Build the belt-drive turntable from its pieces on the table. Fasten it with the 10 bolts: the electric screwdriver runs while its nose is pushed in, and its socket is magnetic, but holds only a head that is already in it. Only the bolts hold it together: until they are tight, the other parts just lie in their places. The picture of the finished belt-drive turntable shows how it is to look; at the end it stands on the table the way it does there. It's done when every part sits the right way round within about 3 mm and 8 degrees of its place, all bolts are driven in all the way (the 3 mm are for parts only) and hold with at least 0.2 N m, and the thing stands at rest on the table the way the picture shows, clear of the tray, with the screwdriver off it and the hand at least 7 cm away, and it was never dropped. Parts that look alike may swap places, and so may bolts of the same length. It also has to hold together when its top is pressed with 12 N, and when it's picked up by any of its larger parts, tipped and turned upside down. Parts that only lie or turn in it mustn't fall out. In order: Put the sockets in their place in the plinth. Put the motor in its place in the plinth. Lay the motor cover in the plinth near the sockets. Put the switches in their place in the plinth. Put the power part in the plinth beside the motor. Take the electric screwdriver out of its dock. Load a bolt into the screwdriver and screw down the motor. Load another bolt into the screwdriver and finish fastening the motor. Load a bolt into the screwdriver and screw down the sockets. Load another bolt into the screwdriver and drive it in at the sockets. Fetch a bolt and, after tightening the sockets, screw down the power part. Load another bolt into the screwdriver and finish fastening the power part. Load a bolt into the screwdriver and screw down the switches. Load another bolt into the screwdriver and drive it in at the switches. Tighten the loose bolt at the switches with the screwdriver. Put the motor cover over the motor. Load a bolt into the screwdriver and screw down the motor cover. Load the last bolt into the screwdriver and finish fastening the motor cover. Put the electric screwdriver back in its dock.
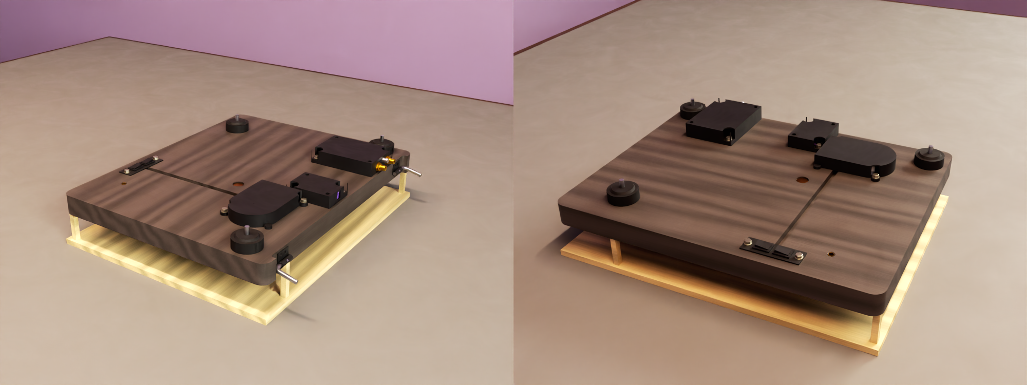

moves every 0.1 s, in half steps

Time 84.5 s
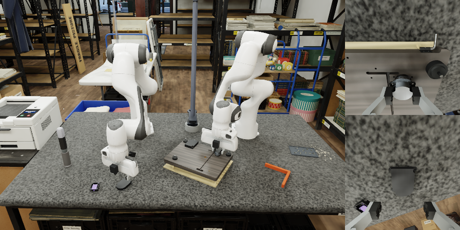C526 R438704500500600500586500448068e443572583 L564700547499600500585501448029e611561600

L500508500
L498506500
L500504500
hold
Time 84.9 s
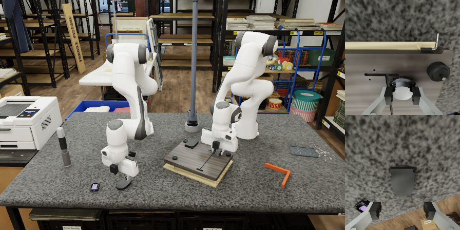C526 R438704500500600500586500448068e443572583 L564702547499600500585501448029e611561599

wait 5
L500500500
L500504498
L500506498
L500506500
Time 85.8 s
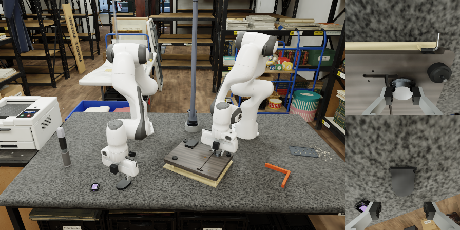C526 R438704500500600500586500448068e443572583 L564702547499600500585501448029e611562598

L498506502
hold
L500504500
L500504500
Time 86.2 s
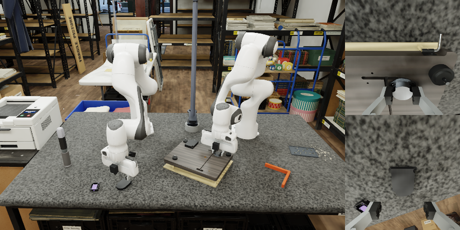C526 R438704500500600500586500448068e443572583 L564703547499600500585501448029e611562597

L500504500
hold
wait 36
R500502500
R502520498
